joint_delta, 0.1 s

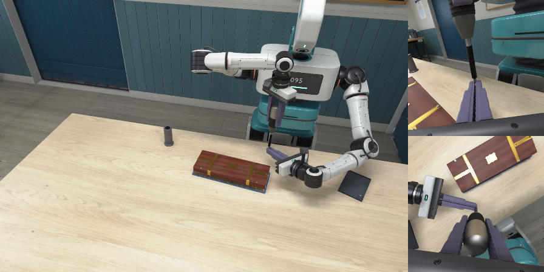R joints 117 28 -84 119 -60 94 136, 300 -70 230, -1 0 -100, -68 -73 0, 37. L joints 50 15 -61 74 -56 94 -88, 308 -63 76, -75 -61 -25, -63 77 1, 2. Torso joints 266. Base. Camera 1331 -130 938, -76 -17 -62, -22 97 0

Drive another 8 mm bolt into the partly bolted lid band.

R501500501499501501500463 L503501503506504500507498 B500500500
